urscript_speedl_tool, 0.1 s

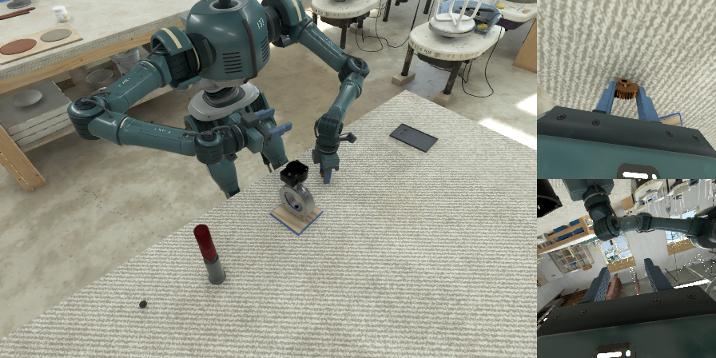R -1 520 701, 77 12 62, -62 -10 78, 61. L 148 810 770, 0 100 0, 16 0 -99, 35. Base. Camera 836, -4 73 69, 100 5 0

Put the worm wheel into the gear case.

speedl(in_tool([-0.015, -0.001, 0.061, 0.11, 0.43, 0.98]), a=5) # right
rq_move(130) # right
speedl(in_tool([-0.008, -0.005, -0.115, -0.12, -0.12, 0.58]), a=5) # left
rq_move(194) # left
set_base([0.000, 0.000, 0.00])
